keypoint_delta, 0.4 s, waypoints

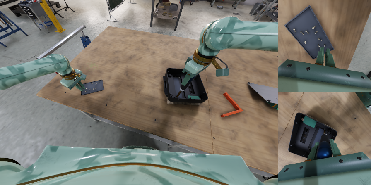R 234 349 286, 1 100 -1, -81 0 -58, 35. L -370 497 342, 0 100 0, -44 0 -90, 7. Base. Head 3 58. Camera 533, 0 85 53, 100 0 0

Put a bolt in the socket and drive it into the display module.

R502505501490501493506501504 L500500500499500497503501505 B500500500
